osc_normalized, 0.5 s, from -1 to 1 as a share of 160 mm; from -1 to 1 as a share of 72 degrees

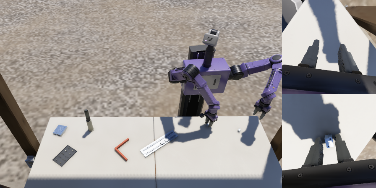R 345 -3 23, -1 0 -100, -91 -41 0, 30. L 399 329 151, 0 0 -100, 87 50 0, 44. Base. Camera 1464 -602 1486, -72 4 -70, 8 100 -2

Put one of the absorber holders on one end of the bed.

[-0.002, 0.001, 0.001, 0.000, 0.000, 0.000, 1.00, 0.000, 0.000, 0.000, 0.000, 0.000, 0.000, 0.07, 0.000, 0.000, 0.000]
